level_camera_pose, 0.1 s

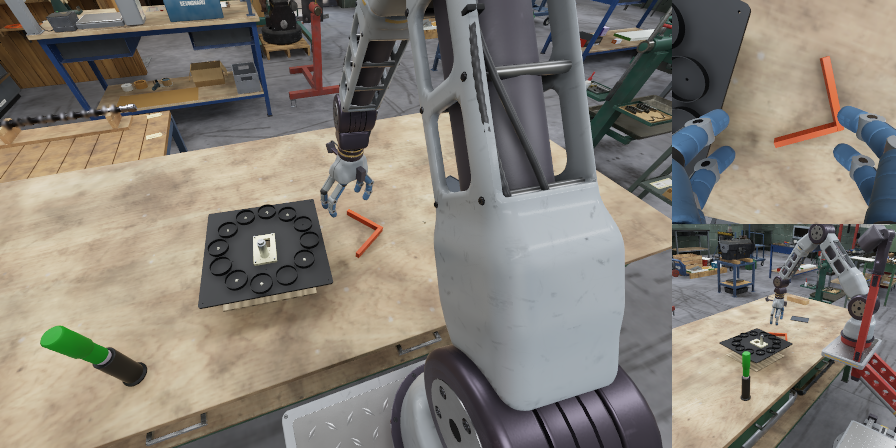R 28 531 566, -4 100 4, 80 1 60, 92, tips 18 -54 147, 18 53 146, -18 53 146, -18 -54 146. Base. Head -18 48. Camera 684, 0 74 67, 100 0 0
R507633392496600504580501560092t500500500i500500500m500500500r500500500 B500500500 E500500

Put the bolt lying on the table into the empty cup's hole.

R517632394496600505580500560077t500505500i500489498m500489498r500512498 E501500
